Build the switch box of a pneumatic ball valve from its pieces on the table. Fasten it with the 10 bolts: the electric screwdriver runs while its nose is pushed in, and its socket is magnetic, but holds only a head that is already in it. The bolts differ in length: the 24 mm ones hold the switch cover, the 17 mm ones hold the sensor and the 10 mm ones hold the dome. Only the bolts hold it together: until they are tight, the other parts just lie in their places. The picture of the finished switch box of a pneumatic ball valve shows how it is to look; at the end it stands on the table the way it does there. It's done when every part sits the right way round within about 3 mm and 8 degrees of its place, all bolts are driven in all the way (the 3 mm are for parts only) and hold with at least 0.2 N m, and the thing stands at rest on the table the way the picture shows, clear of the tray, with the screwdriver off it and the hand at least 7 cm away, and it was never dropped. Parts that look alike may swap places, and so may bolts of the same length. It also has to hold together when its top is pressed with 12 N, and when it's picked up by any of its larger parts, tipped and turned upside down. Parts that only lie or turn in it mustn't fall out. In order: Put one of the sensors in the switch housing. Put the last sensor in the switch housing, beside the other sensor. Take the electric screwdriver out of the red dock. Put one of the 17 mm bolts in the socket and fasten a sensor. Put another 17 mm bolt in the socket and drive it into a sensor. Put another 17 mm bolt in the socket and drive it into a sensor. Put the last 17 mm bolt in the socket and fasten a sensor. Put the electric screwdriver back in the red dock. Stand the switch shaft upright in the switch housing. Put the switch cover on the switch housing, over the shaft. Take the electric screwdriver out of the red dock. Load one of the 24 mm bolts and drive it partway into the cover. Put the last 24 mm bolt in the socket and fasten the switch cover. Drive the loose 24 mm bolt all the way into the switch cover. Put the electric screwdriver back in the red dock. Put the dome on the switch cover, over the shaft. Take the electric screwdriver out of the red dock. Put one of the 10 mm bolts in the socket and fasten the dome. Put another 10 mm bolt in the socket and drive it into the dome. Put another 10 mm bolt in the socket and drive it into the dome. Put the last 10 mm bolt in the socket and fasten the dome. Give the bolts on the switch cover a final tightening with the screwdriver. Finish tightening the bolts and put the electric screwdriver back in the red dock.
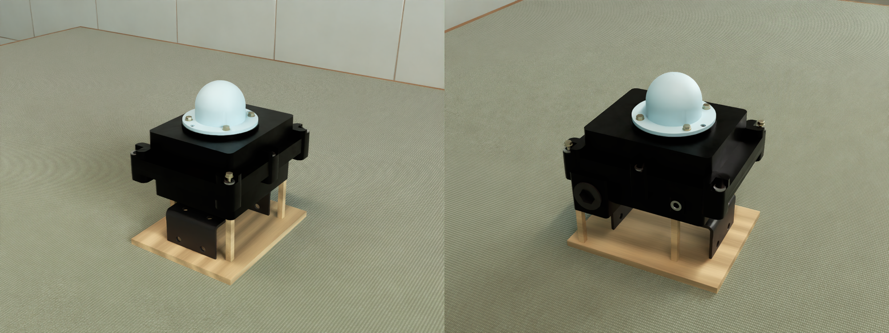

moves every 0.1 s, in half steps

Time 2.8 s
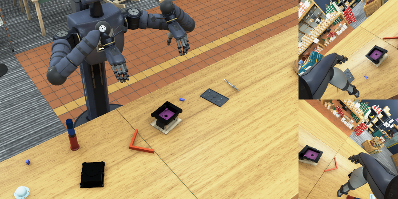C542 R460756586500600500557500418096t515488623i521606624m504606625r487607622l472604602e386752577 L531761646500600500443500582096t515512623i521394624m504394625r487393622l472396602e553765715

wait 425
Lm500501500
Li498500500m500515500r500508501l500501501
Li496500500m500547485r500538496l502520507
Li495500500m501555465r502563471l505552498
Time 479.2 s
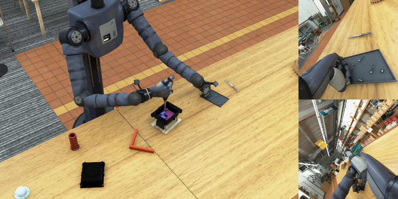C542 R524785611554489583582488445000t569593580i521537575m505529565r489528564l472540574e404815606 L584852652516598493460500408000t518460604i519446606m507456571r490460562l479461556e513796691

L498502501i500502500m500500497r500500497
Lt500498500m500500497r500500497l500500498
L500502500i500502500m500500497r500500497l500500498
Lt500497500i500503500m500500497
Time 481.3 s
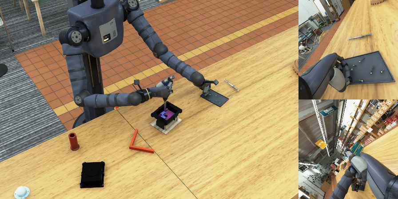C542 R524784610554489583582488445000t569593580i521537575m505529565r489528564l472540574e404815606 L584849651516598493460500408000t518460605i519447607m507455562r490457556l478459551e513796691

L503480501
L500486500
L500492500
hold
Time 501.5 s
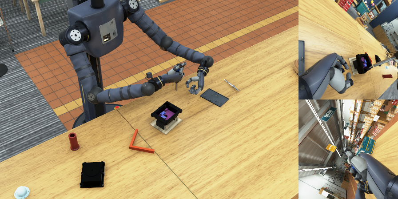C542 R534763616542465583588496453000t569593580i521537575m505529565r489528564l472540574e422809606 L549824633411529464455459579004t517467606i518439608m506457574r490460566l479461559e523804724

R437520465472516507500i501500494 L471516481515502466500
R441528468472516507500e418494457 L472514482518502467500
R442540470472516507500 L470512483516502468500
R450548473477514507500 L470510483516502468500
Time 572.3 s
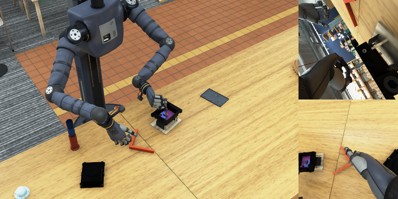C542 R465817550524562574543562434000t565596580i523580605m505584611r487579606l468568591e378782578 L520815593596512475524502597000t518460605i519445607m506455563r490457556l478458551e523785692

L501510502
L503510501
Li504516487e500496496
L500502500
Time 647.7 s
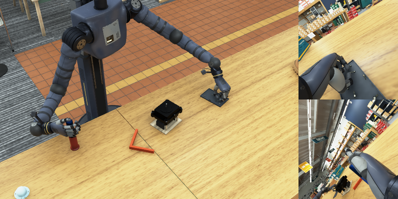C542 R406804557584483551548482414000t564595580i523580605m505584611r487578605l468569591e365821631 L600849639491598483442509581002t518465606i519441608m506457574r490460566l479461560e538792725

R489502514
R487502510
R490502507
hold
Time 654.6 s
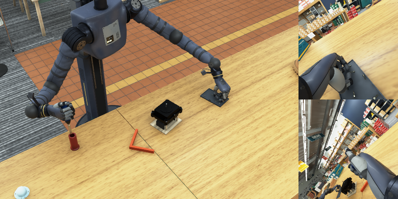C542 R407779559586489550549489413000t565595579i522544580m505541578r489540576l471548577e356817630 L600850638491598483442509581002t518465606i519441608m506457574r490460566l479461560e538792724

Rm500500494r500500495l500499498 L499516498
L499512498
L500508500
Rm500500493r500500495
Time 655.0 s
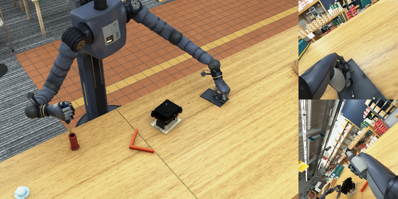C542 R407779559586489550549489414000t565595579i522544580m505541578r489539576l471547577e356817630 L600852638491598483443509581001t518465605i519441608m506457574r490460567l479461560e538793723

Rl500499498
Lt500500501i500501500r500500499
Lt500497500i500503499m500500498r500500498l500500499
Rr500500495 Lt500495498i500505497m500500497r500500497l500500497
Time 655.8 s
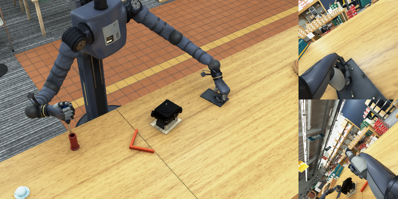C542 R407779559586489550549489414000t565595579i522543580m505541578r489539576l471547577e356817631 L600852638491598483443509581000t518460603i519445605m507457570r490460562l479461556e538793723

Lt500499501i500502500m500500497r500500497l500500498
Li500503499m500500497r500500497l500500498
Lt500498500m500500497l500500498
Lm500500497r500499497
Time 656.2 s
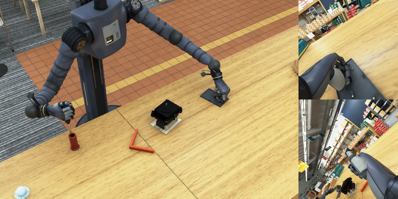C542 R407779559586489550549489413000t565595579i522543580m505541578r489539576l471547577e356817631 L600852638491598483443509581000t518459604i519446606m507457566r491460559l479460553e538793723

Ll500499499
Lm500499498l500499499
Lr499499499
Lm500499499l500499499
L501502502r499499499
Lr500498499
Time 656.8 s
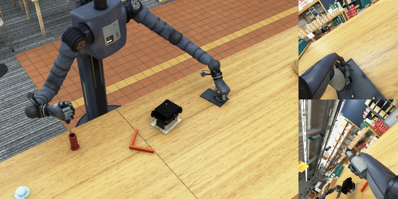C542 R407779559586489550549489413000t565595579i522543580m505541578r489539576l471547577e356817631 L600852638491598483443509581000t518459604i519446606m507455563r490458556l478459551e538793723

hold
Lt501497500
hold
Li501503499
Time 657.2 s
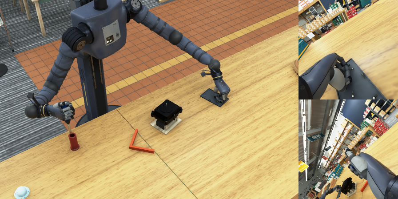C542 R407779559586489550549489413000t565595579i522543580m505541578r489539576l471547577e356817631 L600852638491598483442508581000t518459604i519446606m507455563r490457556l478458551e538793723

hold
Li501504498
Lt500497499
L500498500i500504498
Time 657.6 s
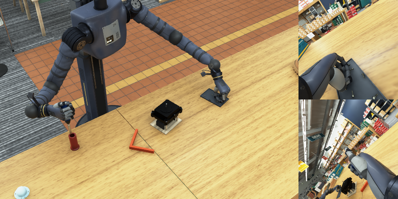C542 R407779559586489550549489413000t565595579i522543580m505541578r489539576l471547577e356817631 L600852638491598483442508581000t518459604i519446607m507455563r490457556l478458551e538793723

L501492497
L499486498
L498480501
L499478503
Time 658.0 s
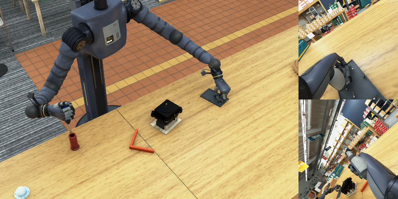C542 R407779559586489550549489413000t565595579i522543580m505541578r489539576l471547577e356817631 L600849638491598484442508581000t518459605i519446607m507455563r490457556l478458551e538792724

L500476500
L500484500
hold
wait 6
Lt500496498
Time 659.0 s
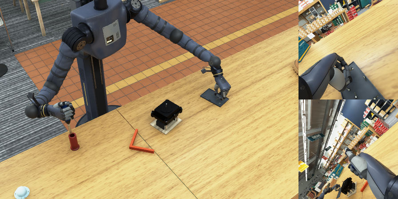C542 R407779559586489550549489413000t565595579i522543580m505541578r489539576l471547577e356817631 L600846638491598484442508581000t518459605i519446607m507455563r490457556l478458551e539791725

hold
hold
hold
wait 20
R506496504 L500494500498500501500
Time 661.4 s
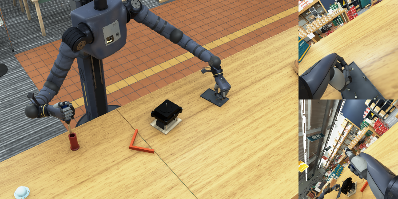C542 R407779559586489550549489413000t565595579i522543580m505541578r489539576l471547577e356817631 L600846638491598484442508581000t518459605i519446607m507455563r490457556l478458551e539791725

R522492509501498502500 L498482501496500502500
R543486517501496502500 L495474503495498504500
R564480527502494499500 L488470503494496510500
R578474534502492499500 L484472503489494514500e505496524
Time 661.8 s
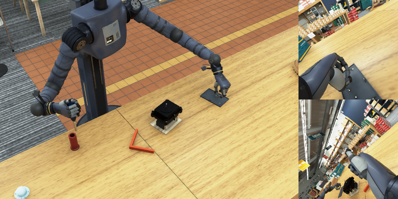C542 R416777563584488552552490415000t565595579i522543580m505541578r489539576l471547577e358818631 L598841638488597480441509580000t518459605i519446607m507455563r490457556l478458551e539791728

R585468535502490499500l500499498 L482474504486494518500
R588464536502488499500 L478476506484492518500
R589468540504488498500 L474476506483492521500
R591468543504488498500r500500495 L470480507483492521500
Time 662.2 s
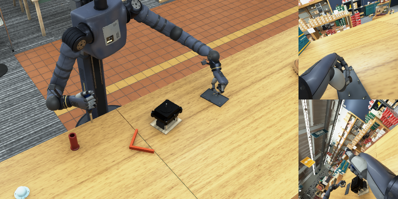C542 R435770571579486559559491420000t565595579i522543579m505540578r489539576l471546577e363820629 L593836638476592468435509576000t518459605i519446607m507455563r490457556l478458551e539792734

R593470542504488500500 L470482507483492521500
R594470540504490500500 L469484506483492521500
R593472538504490498500 L468488506483492521500
R593472538504488498500 L468490506483492521500
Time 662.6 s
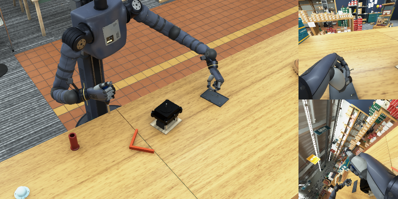C542 R455764580573482566566493425000t565595579i522543579m505540577r489538576l471546577e369821623 L586832639465582455429508570000t518459605i519446607m507455563r490457556l478458551e536795741

R592472541504488500500r500500495 L469492506483492521500
R590472541504488500500 L469494506483492521500
R589472540504488498500 L467492505483492521500
R589472538504488498500 L467492505483492521500
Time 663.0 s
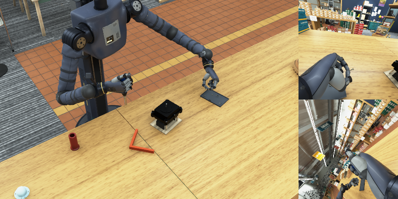C542 R475757590565478573573494432000t565595579i522543579m505540577r489538575l471546577e379820614 L578830640456570443424505565000t518459605i519446607m507455563r490457556l478458551e532799746

R589470540504488500500 L469496504483492521500
R591470539504488500500 L468496502483492521500
R591470539502488499500l500499498 L467494500483492521500
R591470539502488499500r500500495 L466494498483492519500
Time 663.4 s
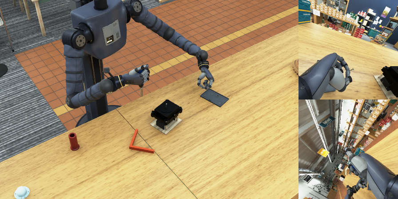C542 R494751599557475578580495440000t565595579i522543579m505540577r489538575l471546577e395818606 L571828640451555432419500559000t518459605i519446607m507455563r490457556l478458551e527803751

R591470539504488500500i500500494 L463496497483492519500
R590468537504488500500 L463496497483492521500
R590468537504488500500 L463494497483492521500
R593468538504488498500i500500494r500500495 L464492495483492521500
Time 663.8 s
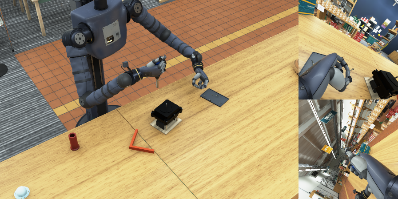C542 R514744607548471583586496449000t565595579i521543579m505540577r489538575l471546577e414814602 L563826639448538423416495554000t518459605i519446607m507455563r490457556l478458551e521808754

R596466539502490499500e584464487 L464490490483492521500
R596464539503490501500m500501493e573452477 L465488488484492518500
R591466539504490500500l500499498e562444468 L466488485485494516500
R586470541504490498500e555438467 L471488481487494515500
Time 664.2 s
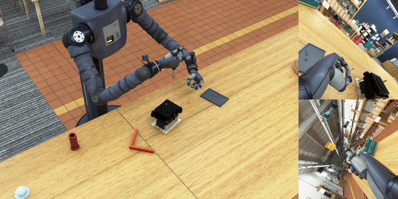C542 R534737616540468586590496457000t565595579i521543579m505540577r489538575l471546576e431805599 L556823636449521417414489550000t518459605i519446607m507455563r490457556l478458551e515812755

R582472539502492499500i501500494r500500495e554436470 L476488478490496511500e495506494
R574474531501494502500m500501493e553440482 L483488477494498507500
R558480524501496502500l500499497e545458497 L487486477
R537486513i500500494 L489486481
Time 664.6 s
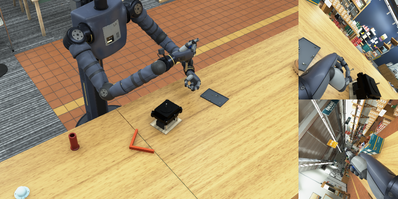C542 R549732624534467588593496462000t565595579i522542579m505540577r489537575l471545576e443793596 L552821631450514415414486549000t518459605i519446607m507455563r490457556l478458551e515812753

R516492506r500500495 L493492490
hold
Rm500501493
Rr500500494
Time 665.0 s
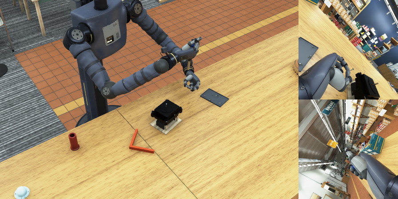C542 R551731625535467588592496462000t565595579i522542578m505539576r489537575l471545576e444792596 L551820629449514415414486549000t518459605i519446607m507455563r490457556l478458551e516812753

L500500500
Ri500500494
hold
hold
Rm500501493
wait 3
Ri500500494
hold
hold
Li501504498
hold
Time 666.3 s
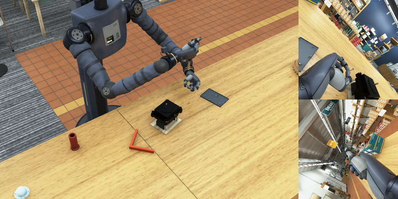C542 R551731625535467588592496462000t565595579i522542578m505539576r489537574l471545576e444792596 L551820629450514415414486549000t518459605i519446607m507455563r490457556l478458551e516812753

hold
hold
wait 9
Lt501496498
hold
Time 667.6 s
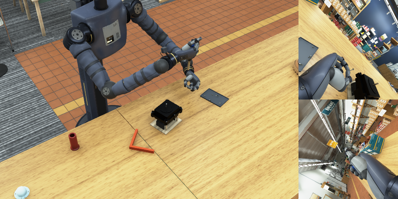C542 R551731625535467588592496462000t565595579i522542578m505539576r489537574l471545576e444792596 L551820629450514415414486549000t518459605i519446607m507455563r490457556l478458551e516812753

hold
hold
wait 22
R499504498500500500500 L498500501499498503500
R503518492502502499500 L498500501501496506500
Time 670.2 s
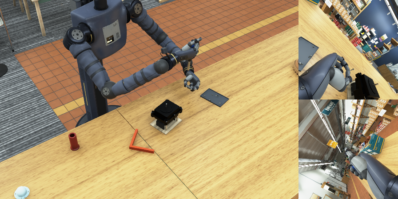C542 R551732624535466587592496462000t565595579i522542578m505539576r489537574l471545576e444792597 L551820629450513414414485548000t518459605i519446607m507455563r490457556l478458551e516812753

R507536486506506499500 L497502499500496509500
R510556480512508501500 L499500498501496511500
R510572475513510500500 L499502498501496511500
R509584478516514501500
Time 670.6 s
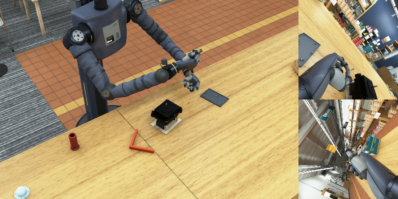C542 R554745619541459581589500455000t565595579i522542578m505539576r489537574l471545576e442800603 L551820629452510413414479545000t518459605i519446607m507455563r490457556l478458551e516812753

R507588488518514500500
R505584497516512501500
R506572504512510501500e487536548
R503552507506506499500e489520527
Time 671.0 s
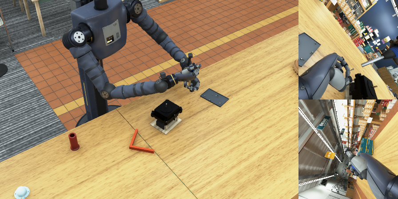C542 R555762618548451573585506448000t565595579i522542578m505539576r489537574l471545576e439811615 L551820629452510413413479545000t518459605i519446607m507455563r490457556l478458551e516812753

R502532508503502501500
R501516506e495504503
hold
R500498500500500500500 L498498501
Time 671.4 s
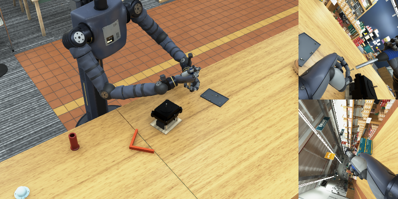C542 R556765619548450572585507448000t565595579i522542578m505539576r489537574l471545576e438812617 L551820629452510413413479545000t518459605i519446607m507455563r490457556l478458551e516812753

R500496500
hold
hold
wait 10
L500498500500502500500
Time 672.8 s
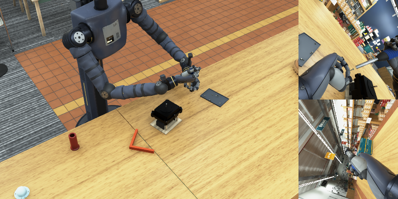C542 R556765619548450572585507448000t565595579i522542578m505539576r489537574l471545576e438812617 L551820629452510413413479545000t518459605i519446607m507455563r490457556l478458551e516812753

L501494497501504502500
L501492497501504502500
L501492497501504502500
L499494498501504502500
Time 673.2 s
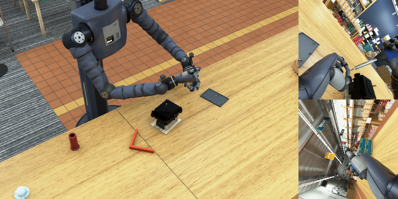C542 R556765619548450572585507448000t565595579i522542578m505539576r489537574l471545576e438812617 L551819628449510414415477548000t518459605i519446607m507455563r490457556l478458551e517811752

hold
hold
hold
hold
hold
hold
L500498500
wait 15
L500500500498502501500i500504499
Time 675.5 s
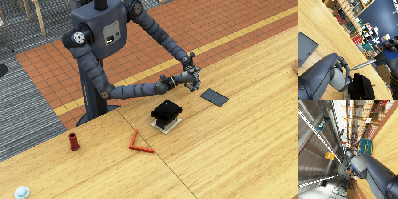C542 R556765619548450572585507448000t565595579i522542578m505539576r489537574l471545576e438812617 L551818628448510415416477549000t518459605i519446607m507455563r490457556l478458551e518811752

L500500500499504503500
L499498498
L499496498t502495497
hold
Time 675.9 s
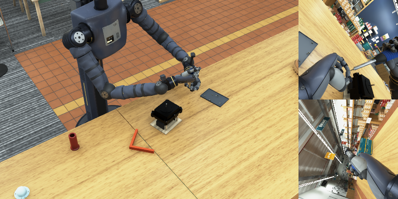C542 R556765619548450572585507448000t565595579i522542578m505539576r489537574l471545576e438812617 L551818628447509416417476550000t518459605i519447608m507455563r490457556l478458551e518811751

L500498500
Lt501495497
hold
Li501503498
hold
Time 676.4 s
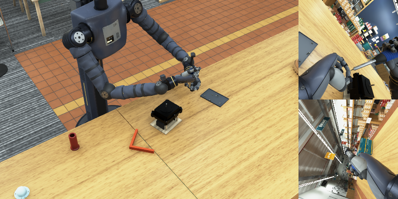C542 R556765619548450572585507448000t565595579i522542578m505539576r489537574l471545576e438812617 L551818628447509416417476550000t519459605i519447608m507455563r490457556l478458551e518811751

hold
hold
hold
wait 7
L501498502
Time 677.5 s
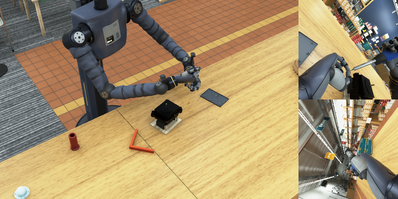C542 R556765619548450572585507448000t565595579i522542578m505539576r489537574l471545576e438812617 L551818628447509416417476550000t519459605i519446608m507455563r490457556l478458551e518811751

L502498504
hold
Lt500496497
hold
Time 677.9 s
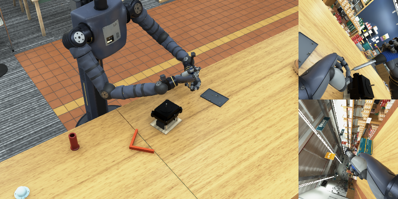C542 R556765619548450572585507448000t565595579i522542578m505539576r489537574l471545576e438812617 L552818628447509416417476550000t519459605i519446607m507455563r490457556l478458551e518811751

hold
hold
hold
hold
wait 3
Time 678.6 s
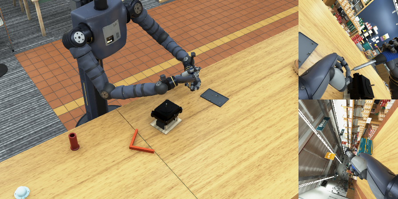C542 R556765619548450572585507448000t565595579i522542578m505539576r489537574l471545576e438812617 L552818628447509416417476550000t518459605i519446607m507455563r490457556l478458551e518811751

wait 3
L498500501
L498502501
hold
L497500499
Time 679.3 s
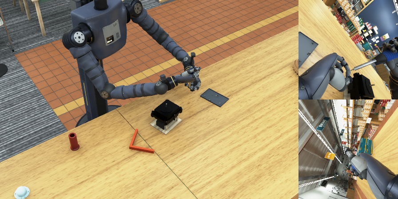C542 R556765619548450572585507448000t565595579i522542578m505539576r489537574l471545576e438812617 L552818628447509416417476550000t518459605i519446607m507455563r490457556l478458551e518811751

L496500497
L496498497
hold
hold
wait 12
